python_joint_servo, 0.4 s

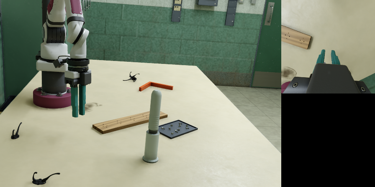R joints 68 26 119 -8 35 -40, 136 -337 850, 4 -8 -100, -61 -79 4, 20. Camera 238 -1351 1252, 9 95 -31, 99 -7 8
arm.servo_j([1.192, 0.460, 2.076, -0.138, 0.606, -0.703])
arm.gripper.move(0.020)

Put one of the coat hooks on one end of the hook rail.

arm.servo_j([1.338, 0.452, 2.079, -0.167, 0.615, -0.524])
